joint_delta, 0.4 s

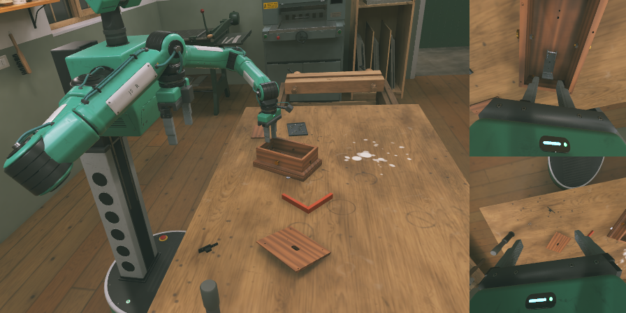R joints 80 75 -50 129 108 -115 57, 388 -367 432, 0 0 -100, 0 100 0, 110. L joints 68 49 -87 108 -108 82 33, 531 229 117, 0 0 -100, -46 -89 0, 37. Torso joints 686. Base. Camera 739 -1160 801, -23 85 -48, 97 21 -10

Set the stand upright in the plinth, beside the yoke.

L514503510511517519503500 B500500500
